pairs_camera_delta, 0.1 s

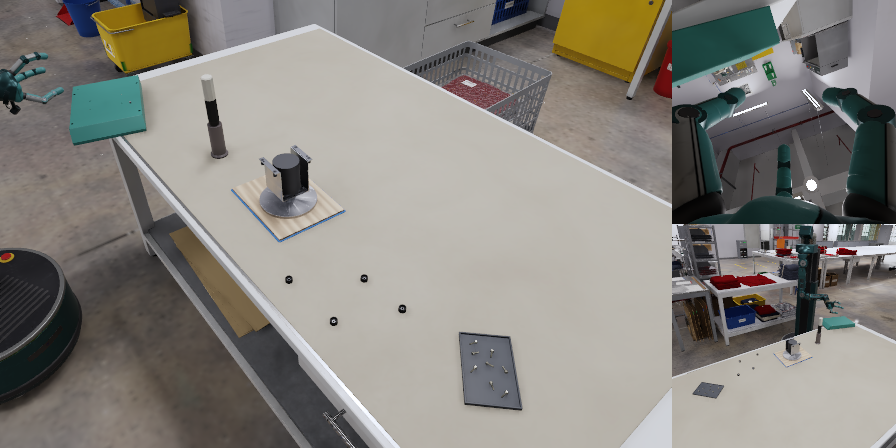R -868 -454 1549, 69 -50 53, -49 -85 -17, 100, tips 0 -58 152, 50 29 153, -50 29 153. Base. Camera 813, 1 -74 -67

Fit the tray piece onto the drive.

position x=-6 y=+18 z=-1 rotation rx=+8.0 ry=+2.7 rz=+3.1 grip=+1 thumb thumb_x=+0 thumb_y=+0 thumb_z=+0 index index_x=-1 index_y=+0 index_z=+0 middle middle_x=+0 middle_y=+0 middle_z=+0 | base forward=+0 left=+0 turn_left=+0.0
